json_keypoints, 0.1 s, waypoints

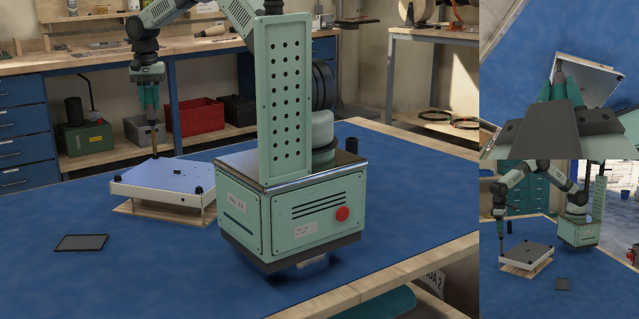R 585 78 255, 0 1 -100, -49 -87 -1, 30. Camera -847 588 608, 82 -46 -34, -50 -86 -5
{"arm": {"points": [584.2, 77.4, 375.4, 596.8, 99.8, 255.5, 572.6, 56.3, 255.2]}}

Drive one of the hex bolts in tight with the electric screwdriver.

{"arm": {"points": [583.5, 78.7, 370.0, 588.6, 88.1, 250.1, 578.8, 70.6, 250.0]}}
